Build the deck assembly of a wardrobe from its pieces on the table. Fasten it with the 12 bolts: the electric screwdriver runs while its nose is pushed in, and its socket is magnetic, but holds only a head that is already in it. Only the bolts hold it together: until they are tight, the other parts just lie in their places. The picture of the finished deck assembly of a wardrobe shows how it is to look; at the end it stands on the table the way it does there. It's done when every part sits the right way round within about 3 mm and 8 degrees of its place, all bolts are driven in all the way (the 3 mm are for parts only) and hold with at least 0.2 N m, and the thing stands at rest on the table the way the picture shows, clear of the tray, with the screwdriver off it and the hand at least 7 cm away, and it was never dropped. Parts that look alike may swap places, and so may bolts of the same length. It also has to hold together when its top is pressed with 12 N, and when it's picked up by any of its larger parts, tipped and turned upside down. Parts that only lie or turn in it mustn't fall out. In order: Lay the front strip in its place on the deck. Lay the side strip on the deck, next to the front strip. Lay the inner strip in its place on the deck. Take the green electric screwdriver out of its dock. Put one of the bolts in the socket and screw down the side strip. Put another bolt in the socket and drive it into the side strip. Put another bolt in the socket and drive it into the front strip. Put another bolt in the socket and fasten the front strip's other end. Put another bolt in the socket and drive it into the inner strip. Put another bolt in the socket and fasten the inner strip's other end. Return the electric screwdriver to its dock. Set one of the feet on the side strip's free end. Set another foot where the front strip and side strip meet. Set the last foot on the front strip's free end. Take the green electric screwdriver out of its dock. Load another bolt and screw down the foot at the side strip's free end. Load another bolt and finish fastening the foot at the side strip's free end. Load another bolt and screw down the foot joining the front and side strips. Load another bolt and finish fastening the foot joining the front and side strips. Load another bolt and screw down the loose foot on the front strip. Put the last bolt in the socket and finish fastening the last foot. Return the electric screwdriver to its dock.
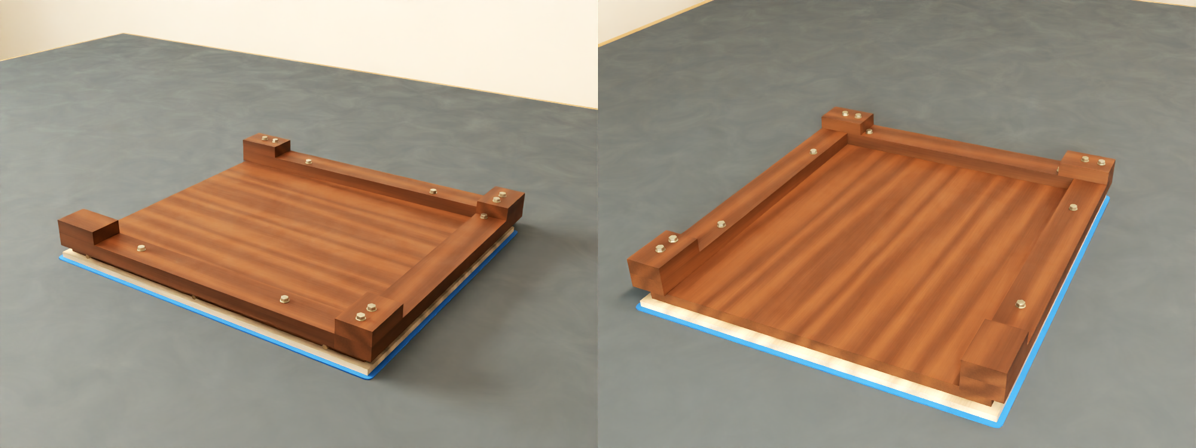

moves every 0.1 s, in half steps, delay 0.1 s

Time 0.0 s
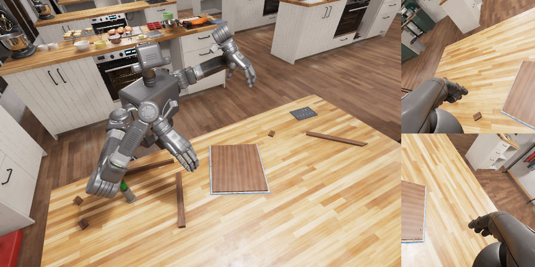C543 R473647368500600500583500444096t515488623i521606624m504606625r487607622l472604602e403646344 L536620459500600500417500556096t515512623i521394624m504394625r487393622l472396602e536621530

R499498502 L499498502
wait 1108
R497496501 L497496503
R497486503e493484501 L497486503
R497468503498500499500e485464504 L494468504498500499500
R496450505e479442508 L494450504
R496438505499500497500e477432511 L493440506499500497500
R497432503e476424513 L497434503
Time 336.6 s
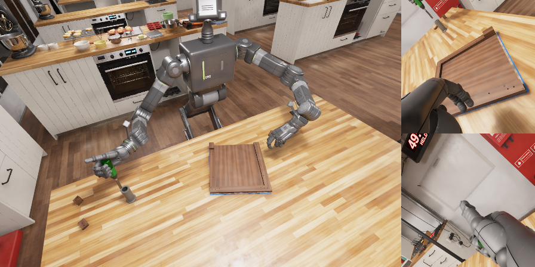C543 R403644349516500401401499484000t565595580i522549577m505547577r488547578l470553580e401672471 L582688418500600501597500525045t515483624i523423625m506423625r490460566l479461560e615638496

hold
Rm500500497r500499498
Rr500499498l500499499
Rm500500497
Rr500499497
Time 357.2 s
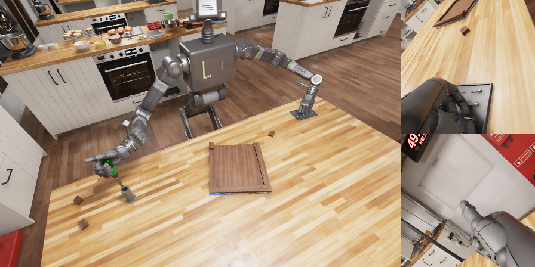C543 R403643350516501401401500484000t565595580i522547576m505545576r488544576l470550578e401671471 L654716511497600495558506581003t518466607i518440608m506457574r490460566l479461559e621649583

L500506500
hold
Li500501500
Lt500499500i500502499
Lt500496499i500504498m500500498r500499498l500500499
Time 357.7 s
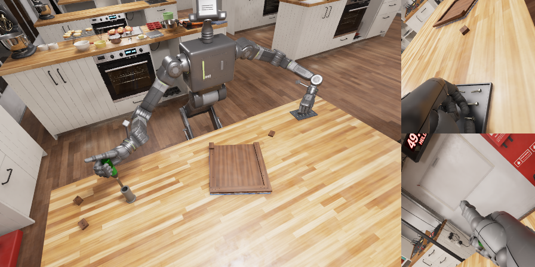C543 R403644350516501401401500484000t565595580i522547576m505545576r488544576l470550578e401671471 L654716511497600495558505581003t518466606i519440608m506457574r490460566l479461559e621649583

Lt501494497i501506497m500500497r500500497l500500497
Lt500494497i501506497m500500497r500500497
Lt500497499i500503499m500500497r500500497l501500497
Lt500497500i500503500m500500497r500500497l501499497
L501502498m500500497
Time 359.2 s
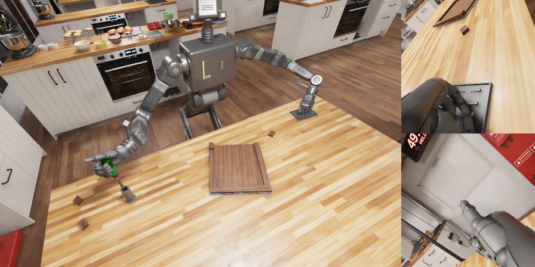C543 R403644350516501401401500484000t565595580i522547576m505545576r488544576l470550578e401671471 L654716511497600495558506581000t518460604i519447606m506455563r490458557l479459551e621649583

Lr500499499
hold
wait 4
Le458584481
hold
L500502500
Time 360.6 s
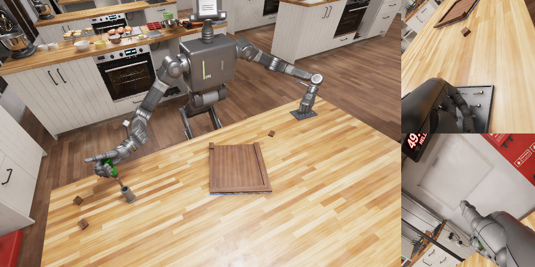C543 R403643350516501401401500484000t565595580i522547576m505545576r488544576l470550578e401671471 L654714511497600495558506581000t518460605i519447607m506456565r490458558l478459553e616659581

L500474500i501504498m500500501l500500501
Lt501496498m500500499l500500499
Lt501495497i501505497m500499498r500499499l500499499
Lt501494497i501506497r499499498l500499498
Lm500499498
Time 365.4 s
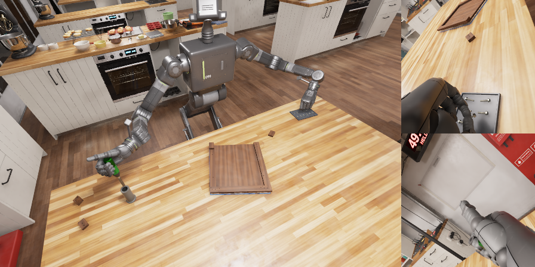C543 R406643351518500402402500482000t565595580i522547576m505545576r488544576l470550578e401672471 L652708510495600496557506582000t518460606i519447607m507455563r490457556l478459551e617657582

R580478532502486501500 L449468448512498526500
R593474536500484500500 L439466437514496531500
R597474538500484500500 L431468429515496535500
R599474539500482500500 L426470426516494536500
R595472537502482501500 L426474426518494537500
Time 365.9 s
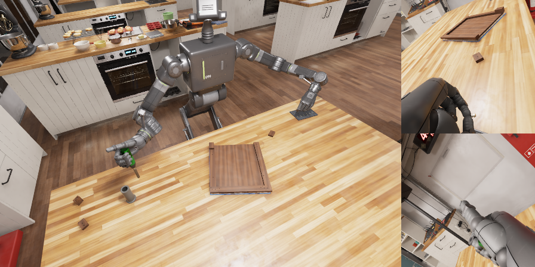C543 R425638359528500404404500472000t565595580i522547576m505545576r488544576l470550578e402673473 L639700498474596506554509584000t518460606i519447607m507455563r490457556l478459551e621657573

R593472536502482501500 L426474426518494537500
R597472538502482501500 L422474425516494538500
R599474539500482500500 L421474424516496538500
R597472538500482500500 L423476427516496536500
R595472537500482500500 L425476428518494537500
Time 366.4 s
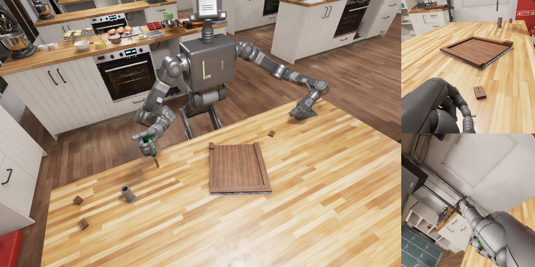C543 R449632368541500409409500459000t565595580i522547576m505545576r488544576l470550578e406674469 L620694481446582518547512588000t518460606i519447607m507455563r490457556l478459551e621663557

R595472537502482501500m500500496 L422474429518494537500
R596474540502482501500 L421474427516494536500
R595474542500482500500 L421476427516494536500
R598474541500482500500 L423478427516494536500e473522439
R599472539500482500500 L423478432518494537500
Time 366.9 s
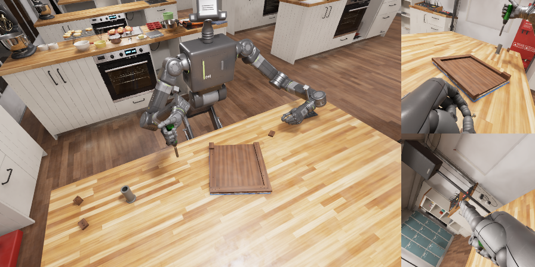C543 R472626377554500416416500446000t565595580i522547576m505545576r488544576l470550578e415676461 L600687464423559526540512591000t518460606i519447607m507455563r490457556l478459551e616670541

R597472538501482503500i500500497 L425474433516494536500
R598472541501482503500 L422472431516494536500
R596470540500482500500 L422472429516494536500
R598468541500482500500 L421474428516494536500
R595470542500482500500 L421476428518494537500
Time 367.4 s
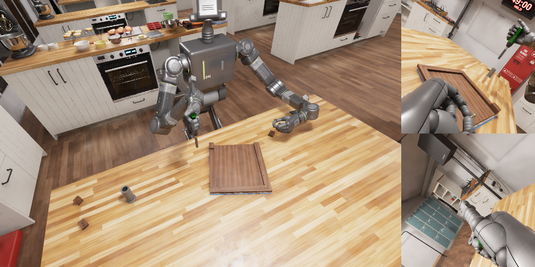C543 R496620387565500424424500435000t565595580i522546576m505545576r488544576l470550578e432678452 L581681447409529529533509594000t518460606i519447607m507455563r490457556l478459551e607675527

R595472543502482501500 L420476430516496536500
R595472543500482500500 L418476434516494536500
R597472542500482500500 L421476437515494533500
R598472541500482500500 L431480449515494529500
R599470539502482501500 L443482456511496523500
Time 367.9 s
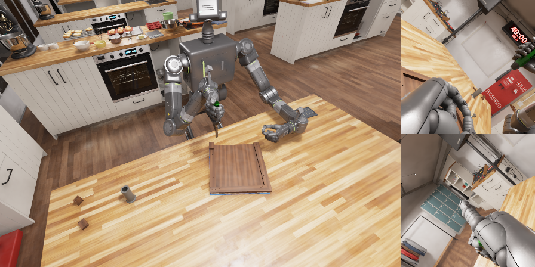C543 R520614396575500434434500425000t565596580i522546576m505545576r488544576l470550578e453676446 L562674430404497527527504596000t518460606i519447607m507455563r490457556l478459551e594680515

R597468538499482502500 L459490470510498518500
R596468540499482502500 L472492479506498511500
R595470542500484500500 L485496489
R595472543502484501500e572472498
R593472543502484501500
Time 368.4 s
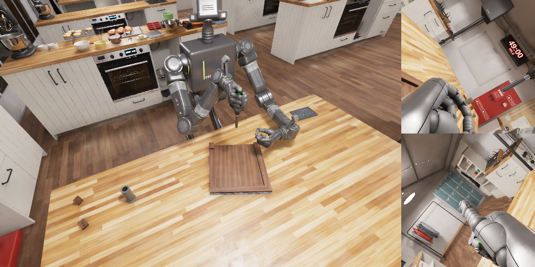C543 R544607406584500445445500416000t565596580i522546576m505545575r488544576l470550578e473671444 L553671422405482525525501597000t518460606i519447607m507455563r490457556l478459551e586681509

R588474538499484502500
R577478533500486500500e545468492
R564482529500488500500e529462480
R541484521500490500500e515464476
R526488514e508474484
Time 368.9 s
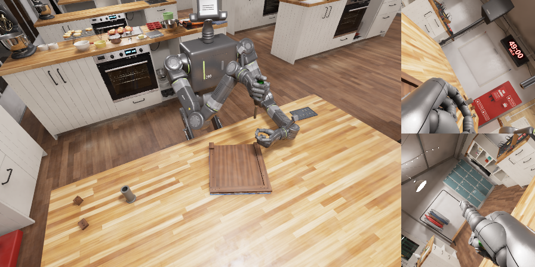C543 R565602414589500455455500411000t565596580i522546576m505545575r488544576l470550578e486663443 L553671422405482524525501597000t518460606i519447607m507455563r490457556l478459551e586681509

R512492508
hold
R497498503501498503500
R497498503
hold
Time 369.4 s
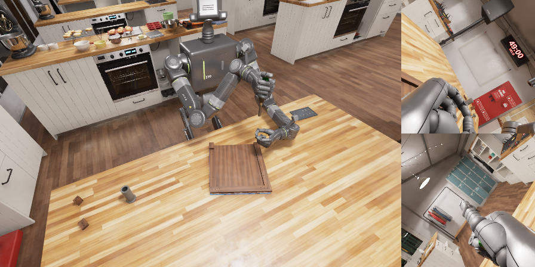C543 R569601416591500458458500409000t565596580i522546576m505545575r488544576l470550578e487660441 L553671422405482524525501597000t518460606i519447607m507455563r490457556l478459551e586681509

hold
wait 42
R497508501
R497522503499496502500
R496550505499490502500
R497572507499484502500
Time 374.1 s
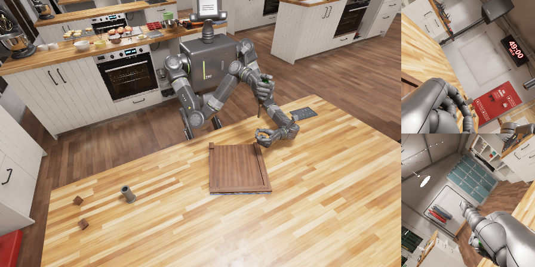C543 R569604416592501460460499408000t565596580i522546576m505545575r488544576l470550578e486661441 L553671422405482524525501597000t518460606i519447607m507455563r490457556l478459551e586681509

R498584508499484502500
R498578508500488500500r500499497
R499558506500492500500
R498538504
R499516502
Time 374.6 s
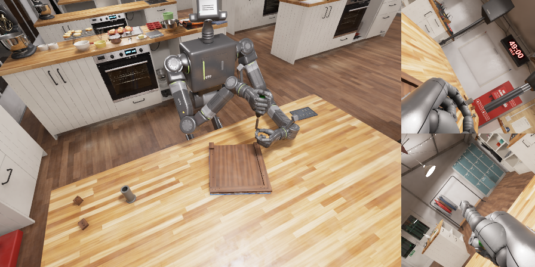C543 R569621418595500469469499405000t565596580i522546576m505544575r488543575l470550578e473672446 L553671422405482524525501597000t518460606i519447607m507455563r490457556l478459551e586681509

hold
R499498502i501500497 L497496501
hold
hold
Re511516520
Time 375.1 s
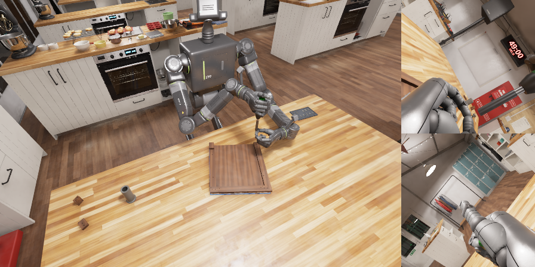C543 R569623418595501469469499405000t565596580i522546576m505544575r488543575l470550578e472674446 L553671422405482524525501597000t518460606i519447607m507455563r490457556l478459551e586681509

Ri500500497m500500496
hold
hold
hold
R497498501
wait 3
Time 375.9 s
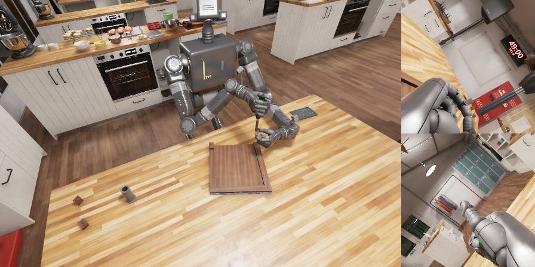C543 R569623418595501469469499405000t565596580i522546576m505544575r488543575l470550578e473676449 L553671422405482524525501597000t518460606i519447607m507455563r490457556l478459551e586681509

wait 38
R497500503
R497504503
R497506503
hold
R497502501
R499502502
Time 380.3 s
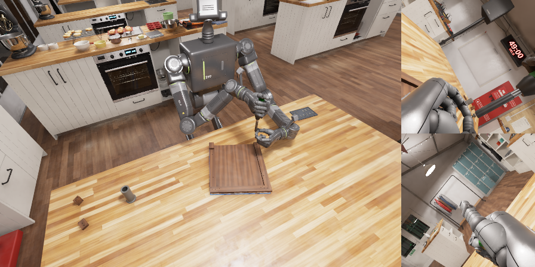C543 R569624418595501469469499405000t565596580i522546576m505544575r488543575l470550578e472676450 L553671422405482524525501597000t518460606i519447607m507455563r490457556l478459551e586681509

R499504502
R499502502
R497504501
R497502501
hold
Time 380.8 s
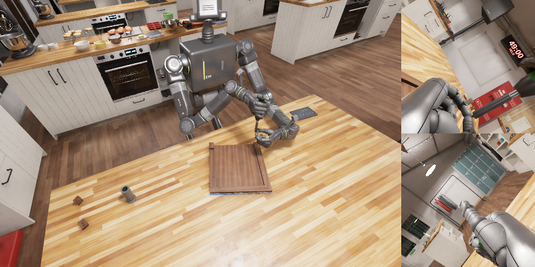C543 R569626418595501469469499405000t565596580i522546576m505544575r488543575l470550578e472677450 L553671422405482524525501597000t518460606i519447607m507455563r490457556l478459551e586681509

hold
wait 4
Re510518527
hold
hold
hold
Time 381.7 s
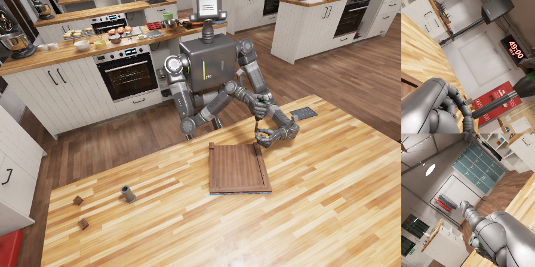C543 R569626418595501469469499405000t565596580i522546576m505544575r488543575l470550578e473679453 L553671422405482524525501597000t518460606i519447607m507455563r490457556l478459551e586681509

hold
hold
hold
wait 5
Ri500500497
hold
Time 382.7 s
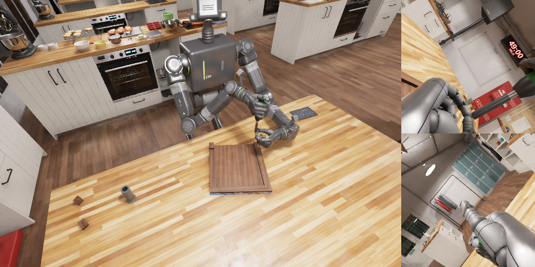C543 R569626418595501469469499405000t565596580i522546576m505544575r488543575l470550578e473679453 L553671422405482524525501597000t518460606i519447607m507455563r490457556l478459551e586681509

hold
hold
hold
hold
hold
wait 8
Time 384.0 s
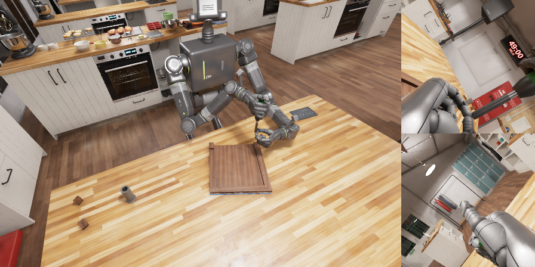C543 R569626418595501469469499405000t565596580i522546575m505544575r488543575l470550578e473679454 L553671422405482524525501597000t518460606i519447607m507455563r490457556l478459551e586681509

hold
hold
hold
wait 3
Li501505497
hold
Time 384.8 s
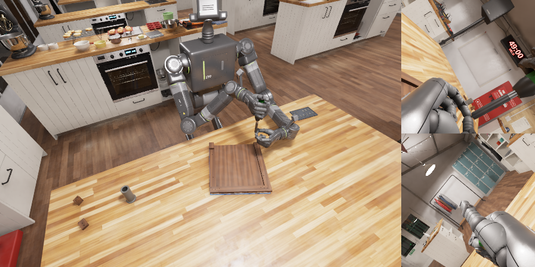C543 R569626418595501469469499405000t565596580i522546575m505544575r488543575l470550578e473679453 L553671422405482524525501597000t518460606i519447607m507455563r490457556l478459551e586681509

hold
hold
hold
hold
hold
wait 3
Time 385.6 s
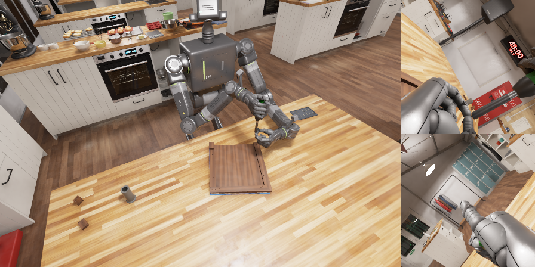C543 R569626418595501469469499405000t565596580i522546575m505544575r488543575l470550578e473679453 L553671422405482524525501597000t518460606i519447607m507455563r490457556l478459551e586681509

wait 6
Lt502493496
hold
hold
hold
hold
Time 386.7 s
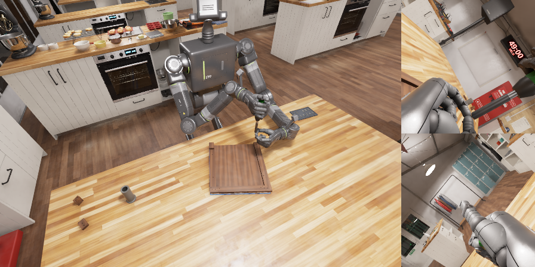C543 R569626418595501469469499405000t565596580i522546575m505544575r488543575l470550578e473679453 L553671422405482524525501597000t518460606i519447607m507455563r490457556l478459551e586681509

hold
hold
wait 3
Lt501493496
hold
hold
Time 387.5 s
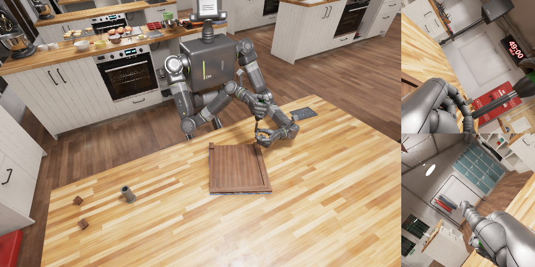C543 R569626418595501469469499405000t565596580i522546575m505544575r488543575l470550578e473679453 L553671422405482524525501597000t518460606i519447607m507455563r490457556l478459551e586681509

hold
hold
hold
hold
hold
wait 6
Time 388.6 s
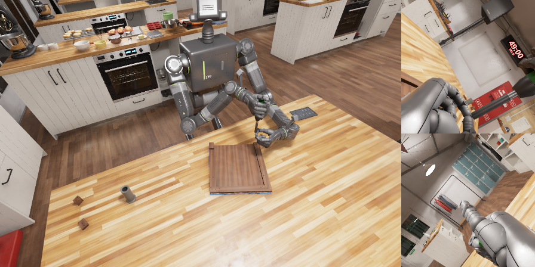C543 R569626418595501469469499405000t565596580i522546575m505544575r488543575l470550578e473679453 L553671422405482524525501597000t518460606i519447607m507455563r490457556l478459551e586681509

hold
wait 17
Rl501499499
hold
hold
Ri500500497
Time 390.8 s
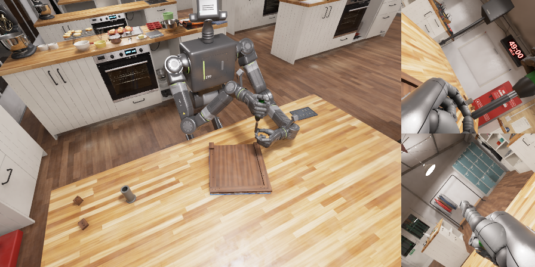C543 R569626418595501469469499405000t565596580i522546575m505544575r488543575l471550578e473679453 L553671422405482524525501597000t518460606i519447607m507455563r490457556l478459551e586681509

Rl500499499
hold
Rm500500496 L499498502t501494497
Lt500498499i500502499
Rr500500497 Lt500501500i500499500
hold
Lt500502500i500498500
